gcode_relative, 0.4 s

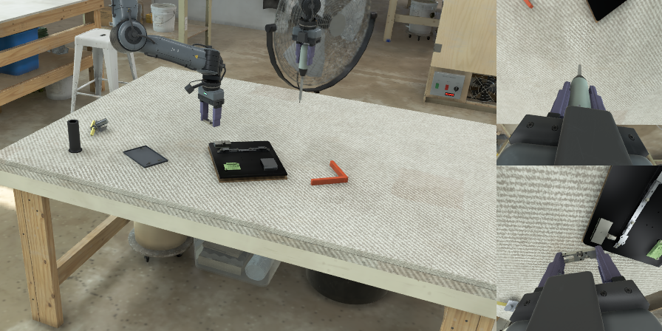R 248 -40 869, 0 0 -100, 96 -28 0, 61. L 460 259 1072, 0 1 -100, -100 0 0, 35. Base. Camera 1354 -1624 1663, -45 77 -45, 85 53 6

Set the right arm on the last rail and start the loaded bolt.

T1 G91 G1 X0.0 Y0.0 Z0.0 A0.0 B0.0 C0.0 S51.0
T2 G91 G1 X0.0 Y0.0 Z0.0 A0.0 B0.0 C0.0 S0.4
M100 (base) -8.8 -16.4 -5.1
